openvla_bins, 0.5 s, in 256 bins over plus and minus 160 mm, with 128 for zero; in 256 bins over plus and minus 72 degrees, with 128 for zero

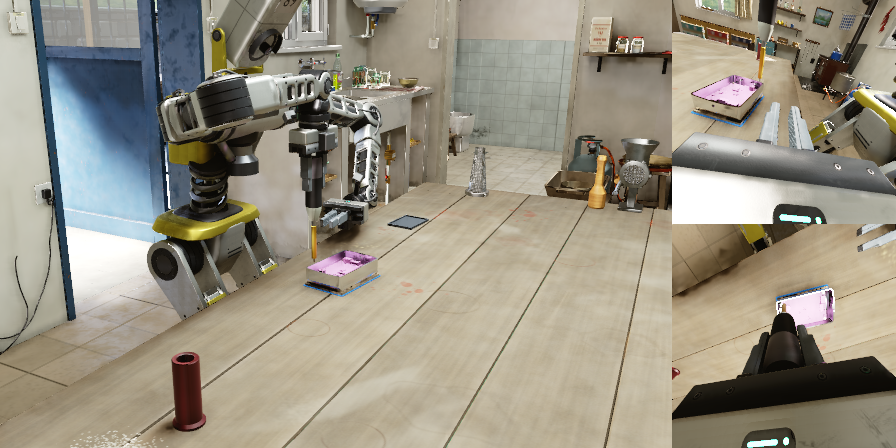R -48 -87 1411, -1 95 30, 59 -24 77, 36. L -19 -4 1643, -46 31 -83, -89 -13 44, 14. Base. Camera 553, 1 -96 -29

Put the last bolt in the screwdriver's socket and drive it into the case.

128 130 128 128 128 128 61 128 128 128 128 128 128 33 128 128 128
